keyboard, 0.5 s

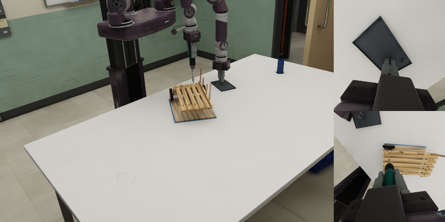R 93 529 1616, 2 100 1, 35 0 -94, 31. L 273 766 1802, 1 100 0, -88 0 48, 4. Base. Camera 794, -4 47 88, 100 8 0

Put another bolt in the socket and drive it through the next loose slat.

R> x10 L> a5 r6 s10 z6
